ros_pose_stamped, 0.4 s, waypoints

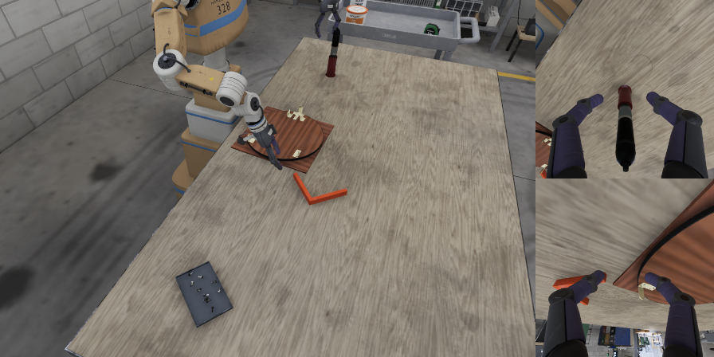R 485 -466 50, 39 17 -90, -41 91 0, 59, tips 0 -38 146, 0 38 147. L 435 286 175, 3 -2 -100, 64 77 0, 63, tips 0 40 146, 0 -40 146. Base. Camera 765 -1275 824, -26 65 -71, 93 37 1
right_pose: {position: {x: 0.4850, y: -0.4658, z: 0.0498}, orientation: {x: -0.207, y: 0.953, z: 0.044, w: 0.215}}
right_gripper: {position: 0.0593}
right_thumb: {thumb_x: 0.0000, thumb_y: -0.0383, thumb_z: 0.1460}
right_index: {index_x: 0.0000, index_y: 0.0376, index_z: 0.1466}
left_pose: {position: {x: 0.4347, y: 0.2861, z: 0.1749}, orientation: {x: 0.339, y: 0.941, z: -0.004, w: 0.016}}
left_gripper: {position: 0.0635}
left_thumb: {thumb_x: 0.0000, thumb_y: 0.0404, thumb_z: 0.1459}
left_index: {index_x: 0.0000, index_y: -0.0397, index_z: 0.1463}
base: {forward: 0.0000, left: 0.0000, turn_left: 0.000}

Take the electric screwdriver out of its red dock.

right_pose: {position: {x: 0.4852, y: -0.4659, z: 0.0496}, orientation: {x: -0.207, y: 0.954, z: 0.044, w: 0.214}}
right_thumb: {thumb_x: 0.0000, thumb_y: -0.0385, thumb_z: 0.1459}
right_index: {index_x: 0.0000, index_y: 0.0373, index_z: 0.1466}
left_pose: {position: {x: 0.4728, y: 0.2507, z: 0.1531}, orientation: {x: 0.339, y: 0.941, z: -0.010, w: 0.014}}
left_gripper: {position: 0.0537}
left_thumb: {thumb_x: 0.0000, thumb_y: 0.0354, thumb_z: 0.1459}
left_index: {index_x: 0.0000, index_y: -0.0347, index_z: 0.1463}
base: {forward: 0.0000, left: 0.0002, turn_left: 0.000}
